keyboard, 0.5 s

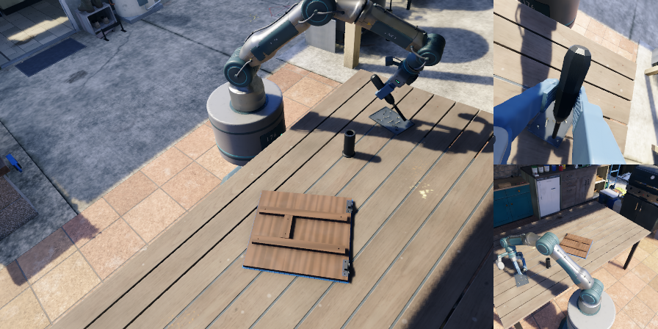R 394 876 1151, -37 84 41, 64 -9 77, 29. Base. Camera 1770, -11 72 69, 99 15 0

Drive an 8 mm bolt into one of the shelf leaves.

> a20 f10 s9 k5 q17 l1 x29
